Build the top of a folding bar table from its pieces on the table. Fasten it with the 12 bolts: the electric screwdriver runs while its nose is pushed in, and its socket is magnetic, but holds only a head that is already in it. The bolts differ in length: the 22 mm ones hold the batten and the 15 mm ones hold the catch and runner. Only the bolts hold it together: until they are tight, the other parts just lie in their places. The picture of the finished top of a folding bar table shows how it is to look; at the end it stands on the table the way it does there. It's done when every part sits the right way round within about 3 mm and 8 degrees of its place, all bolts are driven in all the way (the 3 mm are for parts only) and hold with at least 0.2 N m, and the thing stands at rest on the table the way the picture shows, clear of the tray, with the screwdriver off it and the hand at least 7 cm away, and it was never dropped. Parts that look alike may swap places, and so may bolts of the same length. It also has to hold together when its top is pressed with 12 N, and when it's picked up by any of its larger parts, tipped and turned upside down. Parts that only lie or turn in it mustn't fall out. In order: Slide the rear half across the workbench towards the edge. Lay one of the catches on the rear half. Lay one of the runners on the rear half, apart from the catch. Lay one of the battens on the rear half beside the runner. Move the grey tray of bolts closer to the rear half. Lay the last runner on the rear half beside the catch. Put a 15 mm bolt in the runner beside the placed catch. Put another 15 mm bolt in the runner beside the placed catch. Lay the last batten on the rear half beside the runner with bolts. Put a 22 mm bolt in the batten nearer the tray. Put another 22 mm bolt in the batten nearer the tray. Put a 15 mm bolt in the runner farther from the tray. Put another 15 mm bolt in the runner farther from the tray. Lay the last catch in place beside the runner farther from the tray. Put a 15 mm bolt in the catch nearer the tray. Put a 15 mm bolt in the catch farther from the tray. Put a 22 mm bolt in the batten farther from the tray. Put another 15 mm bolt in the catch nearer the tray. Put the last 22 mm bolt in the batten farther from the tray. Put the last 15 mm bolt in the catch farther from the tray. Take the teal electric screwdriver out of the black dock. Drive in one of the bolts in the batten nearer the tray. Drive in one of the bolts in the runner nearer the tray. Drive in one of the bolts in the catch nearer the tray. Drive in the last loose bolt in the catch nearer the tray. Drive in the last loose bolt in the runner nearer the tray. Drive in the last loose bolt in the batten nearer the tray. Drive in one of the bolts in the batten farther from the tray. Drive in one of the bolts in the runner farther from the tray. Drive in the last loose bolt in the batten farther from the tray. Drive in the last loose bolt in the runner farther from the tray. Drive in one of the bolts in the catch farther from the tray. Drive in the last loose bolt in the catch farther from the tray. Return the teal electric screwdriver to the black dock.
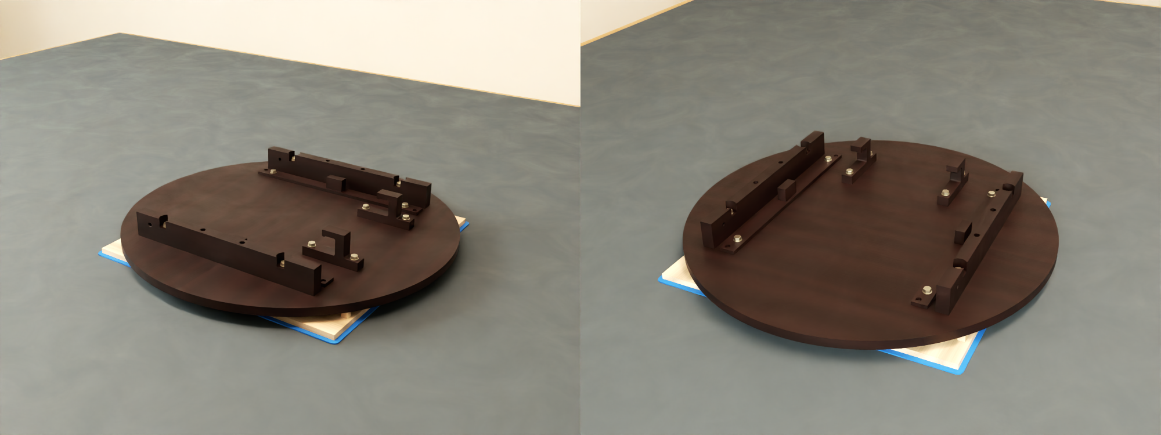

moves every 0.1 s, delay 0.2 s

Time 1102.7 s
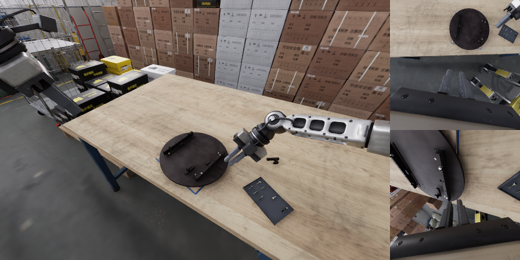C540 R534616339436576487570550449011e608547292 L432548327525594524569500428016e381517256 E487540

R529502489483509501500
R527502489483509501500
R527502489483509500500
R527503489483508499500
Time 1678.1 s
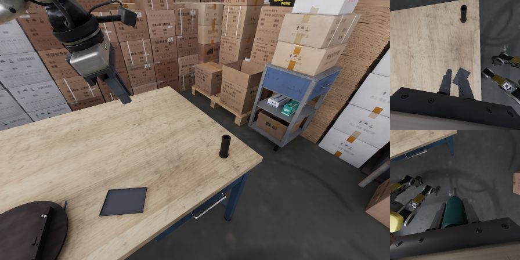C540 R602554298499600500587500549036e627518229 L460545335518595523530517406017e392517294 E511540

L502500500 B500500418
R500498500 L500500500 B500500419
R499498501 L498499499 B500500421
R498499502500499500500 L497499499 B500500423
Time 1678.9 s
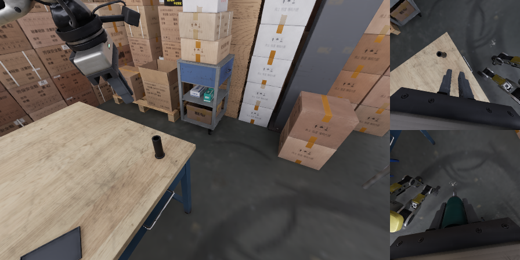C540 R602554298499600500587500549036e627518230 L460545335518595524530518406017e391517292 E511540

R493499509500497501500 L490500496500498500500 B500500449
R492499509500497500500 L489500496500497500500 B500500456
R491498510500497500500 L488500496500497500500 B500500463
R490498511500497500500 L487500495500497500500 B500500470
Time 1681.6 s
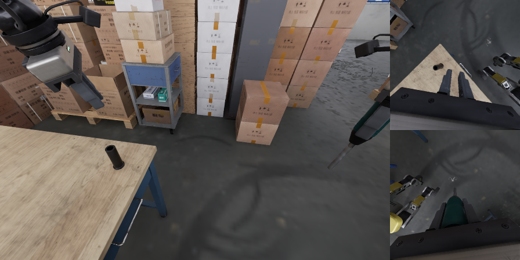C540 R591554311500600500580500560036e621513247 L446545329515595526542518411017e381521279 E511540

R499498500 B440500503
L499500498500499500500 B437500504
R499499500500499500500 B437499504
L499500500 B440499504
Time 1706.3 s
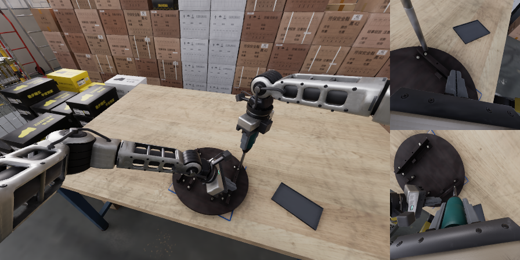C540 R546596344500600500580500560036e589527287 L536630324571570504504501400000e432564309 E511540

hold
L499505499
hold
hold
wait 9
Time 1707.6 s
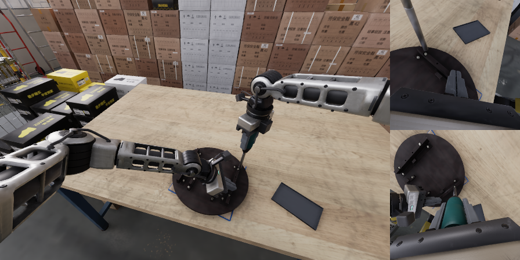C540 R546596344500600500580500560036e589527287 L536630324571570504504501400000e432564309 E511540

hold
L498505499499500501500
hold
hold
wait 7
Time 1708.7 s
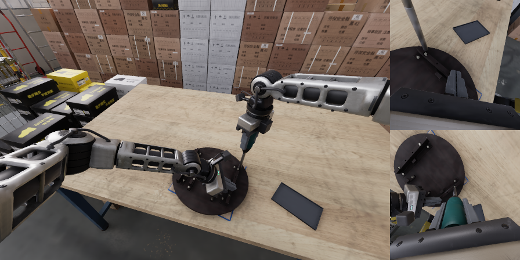C540 R546596344500600500580500560036e589527287 L536630324571570504504501400000e431564309 E511540

hold
hold
hold
hold
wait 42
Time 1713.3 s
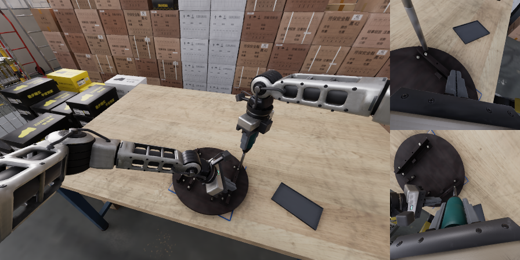C540 R546596344500600500580500560036e589527287 L536630324571570504504501400000e431564309 E511540

hold
hold
hold
hold
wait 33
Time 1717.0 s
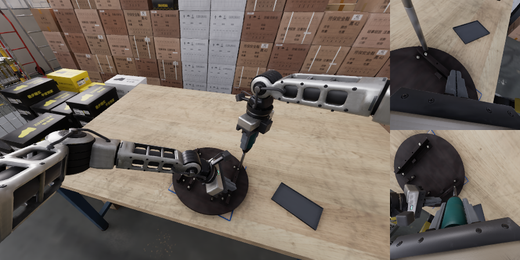C540 R546596344500600500580500560036e589527287 L536630324571570504504501400000e431564309 E511540

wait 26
R499500502
R497502502499500500500
R497505502
R499507501
R500507501
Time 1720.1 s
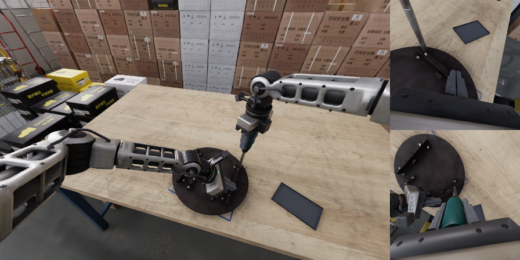C540 R545596344500600500580500560036e587528288 L536630324571570504504501400000e431564309 E511540

R500506500
R500504500
R501502500
hold
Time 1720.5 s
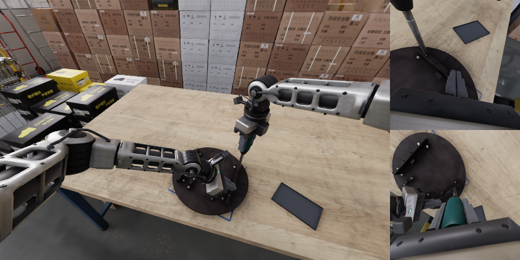C540 R545599344500600500580500560036e587529288 L536630324571570504504501400000e432564309 E511540

hold
hold
hold
hold
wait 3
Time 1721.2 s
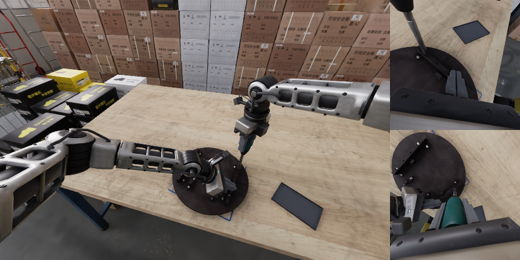C540 R545599345500600500580500560036e587529288 L536630324571570504504501400000e432564309 E511540

hold
hold
hold
hold
hold
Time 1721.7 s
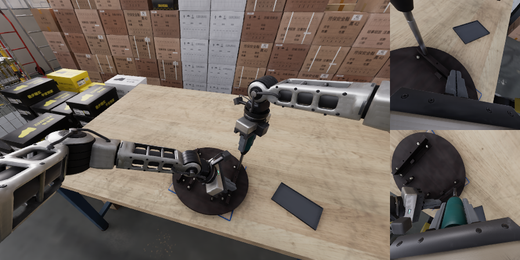C540 R545599345500600500580500560036e587529288 L536630324571570504504501400000e432564309 E511540

hold
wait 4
R501503501
hold
hold
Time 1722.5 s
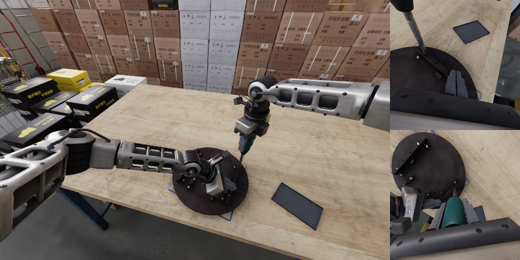C540 R545599345500600500580500560036e587529288 L536630324571570504504501400000e432564309 E511540

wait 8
R501503500
R501504500
R501505500
R501505500
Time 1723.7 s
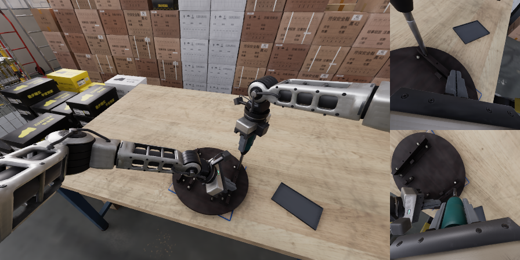C540 R546600345500600500580500560036e587529288 L536630324571570504504501400000e432564309 E511540

R500506500
hold
hold
R501505500
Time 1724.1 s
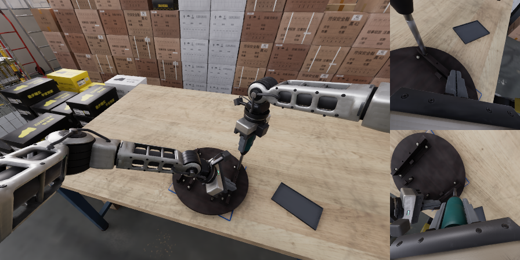C540 R546600345500600500580500560036e587530288 L536630324571570504504501400000e432564309 E511540

R501505500
R501506500
hold
hold
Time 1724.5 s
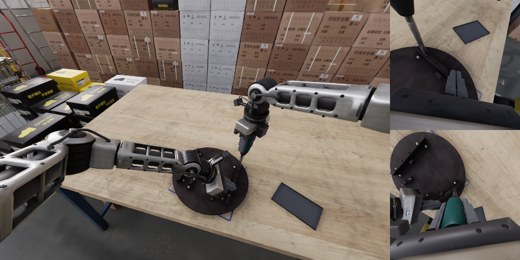C540 R546601345500600500580500560036e587530288 L536630324571570504504501400000e432564309 E511540

R500506499
hold
hold
R501506500
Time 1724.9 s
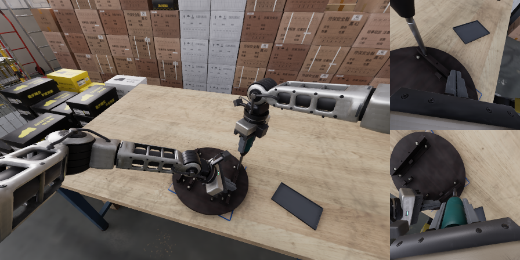C540 R546601345500600500580500560036e587530288 L536630324571570504504501400000e432564309 E511540

hold
hold
hold
hold
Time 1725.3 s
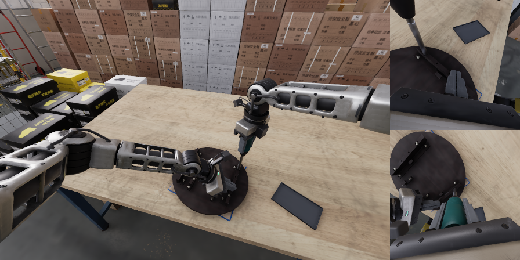C540 R546601345500600500580500560036e587530288 L536630324571570504504501400000e432564309 E511540

R500506500
hold
hold
R501506499
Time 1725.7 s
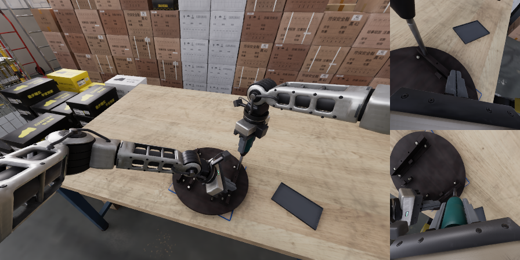C540 R546601345500600500580500560036e587530288 L536630324571570504504501400000e432564309 E511540

hold
hold
hold
R501506500
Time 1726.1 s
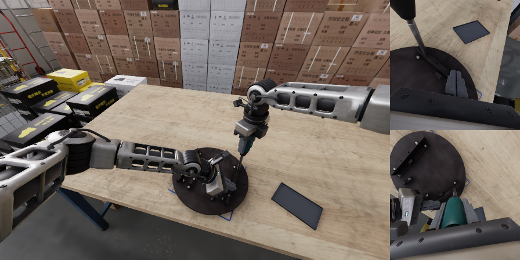C540 R546602345500600500580500560036e587530288 L536630324571570504504501400000e432564309 E511540

hold
R500506500
hold
hold
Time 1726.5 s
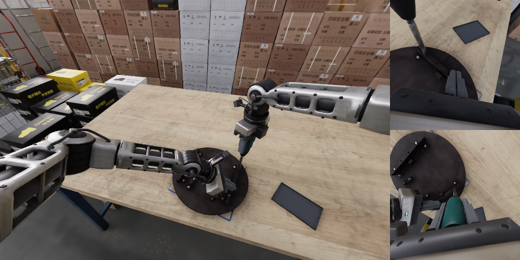C540 R546602345500600500580500560036e587531288 L536630324571570504504501400000e432564309 E511540

hold
R501506499
hold
R501506500
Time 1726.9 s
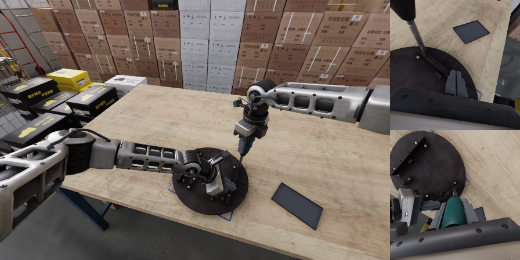C540 R546602345500600500580500560036e587531288 L536630324571570504504501400000e432564309 E511540

hold
hold
hold
R501507499
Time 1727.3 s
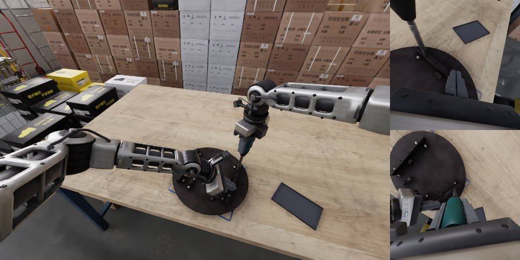C540 R546602345500600500580500560036e587531288 L536630324571570504504501400000e432564309 E511540

hold
hold
R500506500
hold
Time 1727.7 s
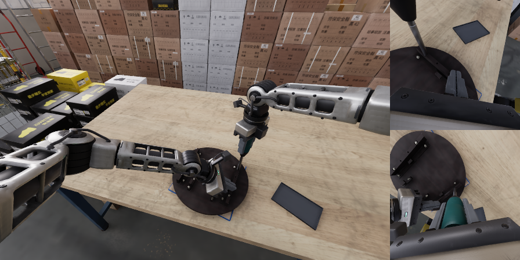C540 R546602345500600500580500560036e587531288 L536630324571570504504501400000e432564309 E511540

hold
R501506500
hold
R501507499
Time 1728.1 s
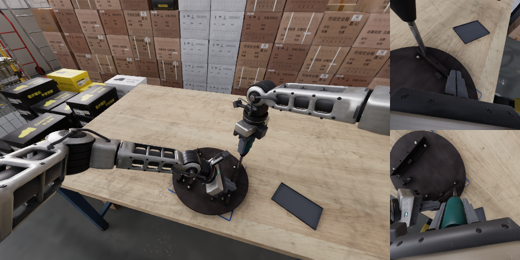C540 R546602345500600500580500560036e587531288 L536630324571570504504501400000e432564309 E511540

hold
R501506500
hold
hold
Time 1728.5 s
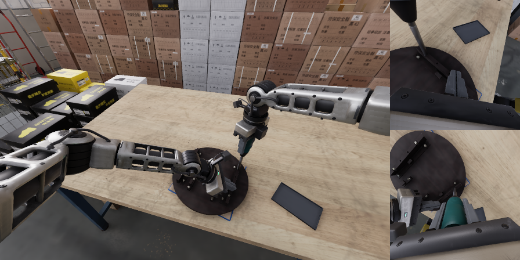C540 R546603345500600500580500560036e587531288 L536630324571570504504501400000e432564309 E511540

hold
hold
hold
R501506499
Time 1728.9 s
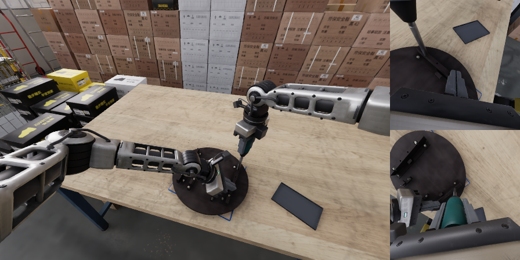C540 R546603345500600500580500560036e587531288 L536630324571570504504501400000e432564309 E511540

hold
hold
Re505536496
Le501501500
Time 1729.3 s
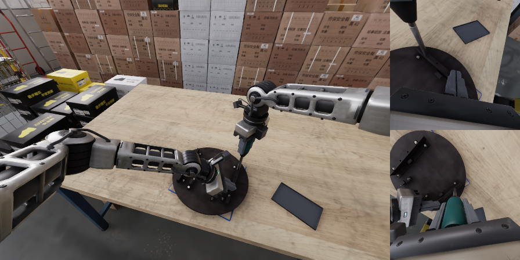C540 R546603345500600500580500560036e587531288 L536630324571570504504501400000e432564309 E511540

Re502516497
hold
hold
hold
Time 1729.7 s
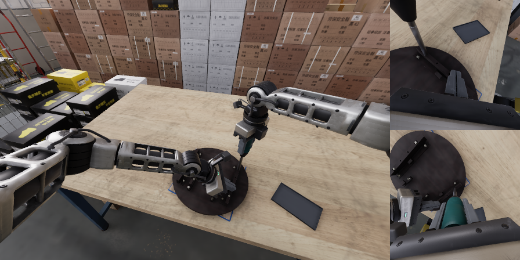C540 R546604345500600500580500560036e588541287 L536631324571570504504501400000e432564309 E511540

R501506500
hold
hold
hold
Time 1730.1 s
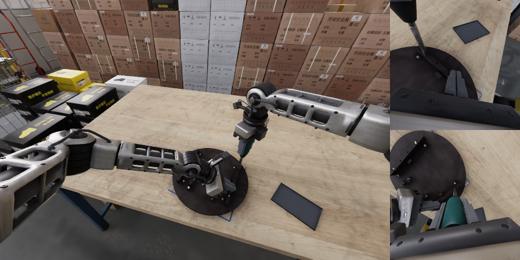C540 R546604345500600500580500560036e588541287 L536631324571570504504501400000e432564309 E511540

hold
hold
hold
hold
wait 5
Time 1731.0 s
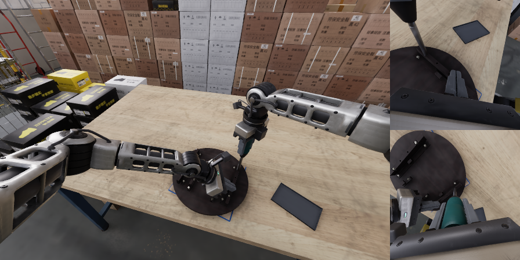C540 R546604345500600500580500560036e588541287 L536631324571570504504501400000e432564309 E511540

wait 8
R501505499 L500504500
R501503499 L500502500
R501499499 L500499500
R501494499 L499495501
R501489499 L500491501
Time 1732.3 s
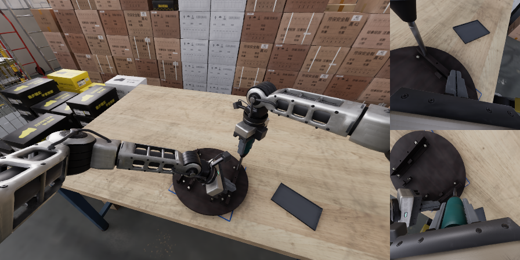C540 R546603345500600500580500560036e588540287 L536631323571571503504500400000e432564309 E511540

R501483500 L500488501500500499500
R499481503 L500486503500500497500
R497485506 L500485510500500494500
R496489509 L499490516500500492500
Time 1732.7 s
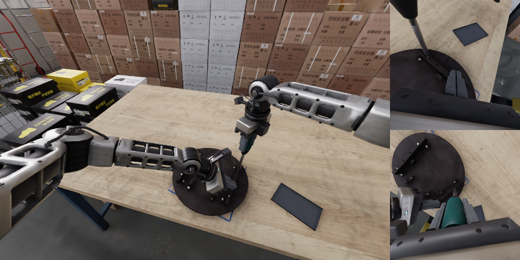C540 R546597345500600500580500560036e588537287 L536626324572569503504500400000e430562310 E511540

R495494510501500500500 L497499519501500490500
R495499508 L497507517501500489500
R497502505 L498512513501500491500
R499502502 L499513507501500494500
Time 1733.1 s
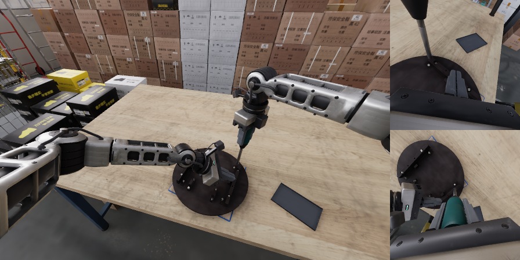C540 R544595349500600500580500560036e584536289 L535625331581559503504500400000e427566307 E511540

L500510503
R500500500 L500506501
hold
hold
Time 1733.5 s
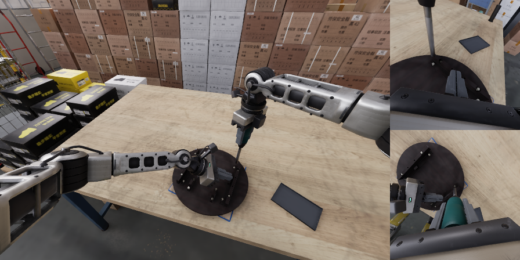C540 R544596349500600500580500560036e584537289 L535629334584554504504500400000e428573303 E511540

hold
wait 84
L500502500
L501504500
L501506499
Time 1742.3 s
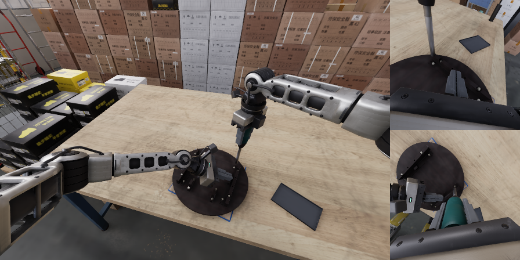C540 R544596349500600500580500560036e584537289 L535629334584554504504501400000e428574302 E511540

L500507499
L499506500
L499504501
L499503500
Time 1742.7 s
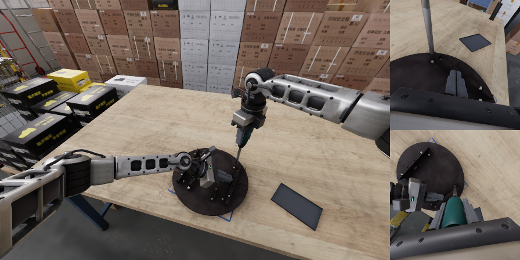C540 R544596349500600500580500560036e584537289 L535632333584554504504500400000e429575301 E511540

L500503500
hold
L500503499
hold
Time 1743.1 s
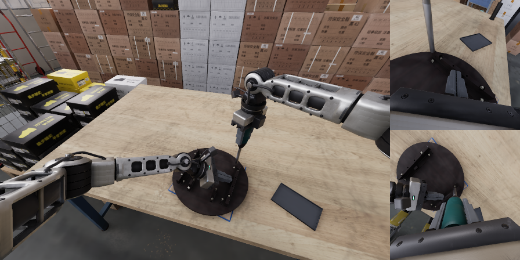C540 R544596349500600500580500560036e584537289 L535633334584554504504501400000e429576301 E511540

L499503499
hold
hold
hold
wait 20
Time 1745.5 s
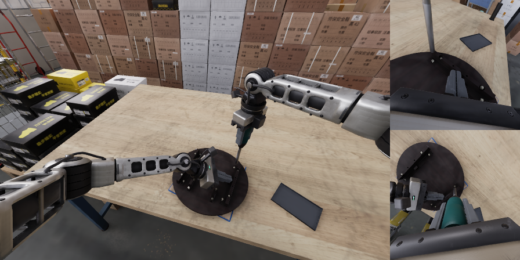C540 R544596349500600500580500560036e584537289 L535633334584554504504501400000e429576301 E511540

hold
hold
hold
hold
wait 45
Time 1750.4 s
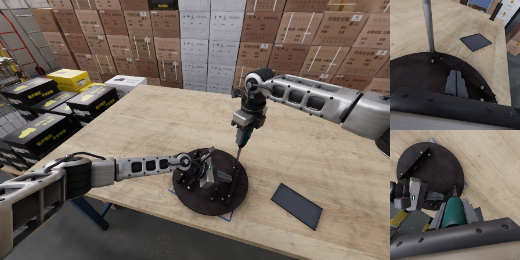C540 R544596349500600500580500560036e584537289 L535633334584554504504501400000e429576301 E511540

hold
hold
hold
hold
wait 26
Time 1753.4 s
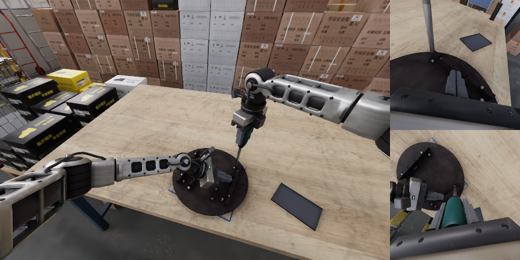C540 R544596349500600500580500560036e584537289 L535633334584554504504501400000e429576301 E511540

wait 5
R500500500
R499502501
R498505501
R498508501
R498510501
R499511501
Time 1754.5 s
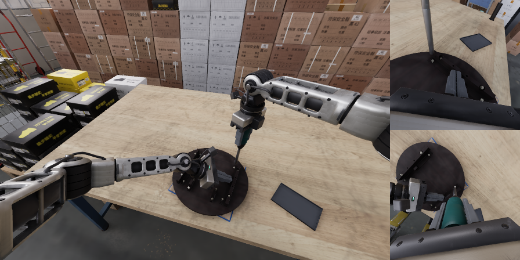C540 R543598350500600500580500560036e583538289 L535633334584554504504501400000e429576301 E511540

R500510501
R501508500
R501506500
R501504500
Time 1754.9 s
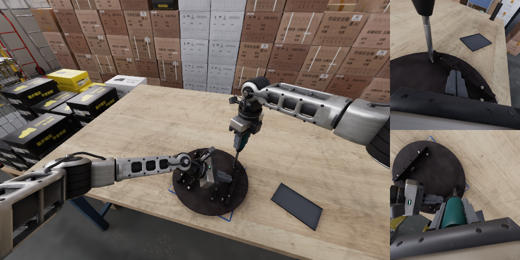C540 R543603350500600500580500560036e582540290 L535633334584554504504501400000e429576301 E511540

R500502501
R500502501
R501501501
R500500501500500501500
